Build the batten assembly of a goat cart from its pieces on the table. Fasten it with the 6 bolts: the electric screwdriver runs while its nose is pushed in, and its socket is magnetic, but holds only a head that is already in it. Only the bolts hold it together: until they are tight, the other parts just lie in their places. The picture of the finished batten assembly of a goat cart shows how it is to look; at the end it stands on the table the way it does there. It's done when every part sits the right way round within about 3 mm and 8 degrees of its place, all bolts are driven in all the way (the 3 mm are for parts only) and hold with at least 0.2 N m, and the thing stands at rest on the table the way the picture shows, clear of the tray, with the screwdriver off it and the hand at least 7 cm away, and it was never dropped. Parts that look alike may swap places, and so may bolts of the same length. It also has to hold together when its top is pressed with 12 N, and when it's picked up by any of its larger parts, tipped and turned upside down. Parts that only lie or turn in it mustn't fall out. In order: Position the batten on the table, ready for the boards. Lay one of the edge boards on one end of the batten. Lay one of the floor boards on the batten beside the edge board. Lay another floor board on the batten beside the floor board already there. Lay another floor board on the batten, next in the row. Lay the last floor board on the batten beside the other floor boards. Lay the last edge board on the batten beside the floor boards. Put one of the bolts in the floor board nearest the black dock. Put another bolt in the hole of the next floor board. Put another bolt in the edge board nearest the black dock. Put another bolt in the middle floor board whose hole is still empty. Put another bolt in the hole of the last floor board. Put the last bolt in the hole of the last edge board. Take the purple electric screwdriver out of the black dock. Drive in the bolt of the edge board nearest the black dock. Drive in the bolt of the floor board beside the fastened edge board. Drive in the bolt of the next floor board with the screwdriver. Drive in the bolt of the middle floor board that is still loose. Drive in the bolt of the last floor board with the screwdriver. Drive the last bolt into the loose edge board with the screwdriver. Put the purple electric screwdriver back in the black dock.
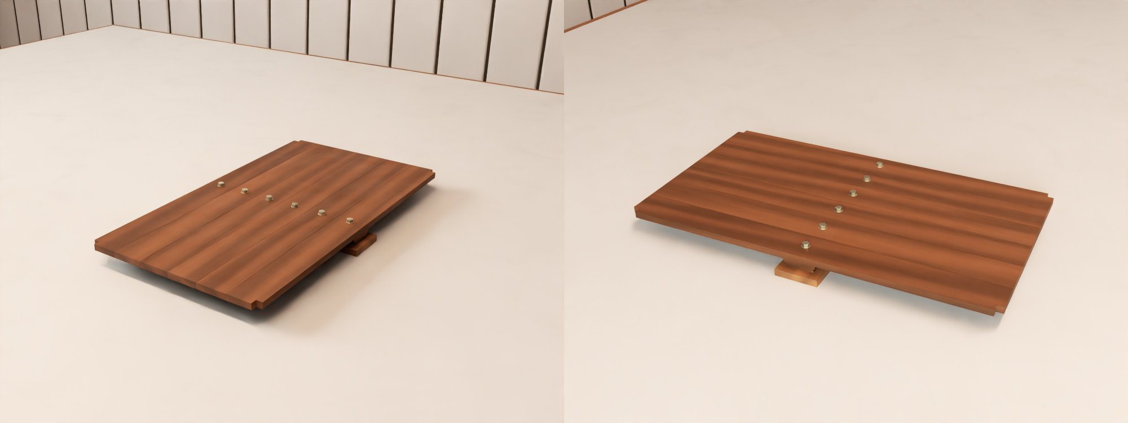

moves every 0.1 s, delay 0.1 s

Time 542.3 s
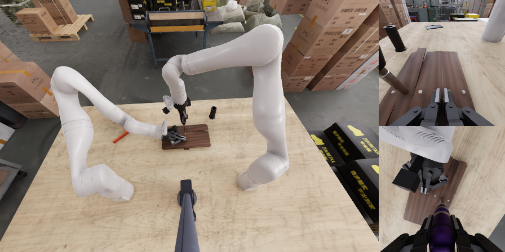C556 R492661376505600502460500592033e550544345 L490694358583555506507500400006e371593371

R506503501499500505500
R503502500
hold
hold
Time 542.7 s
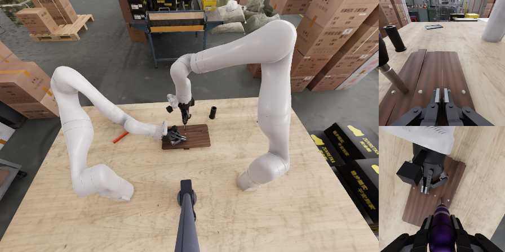C556 R493661376500600501460499592033e554543345 L490694358583555506507500400006e371593371

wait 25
R500504500
R500506500
R500507500
hold
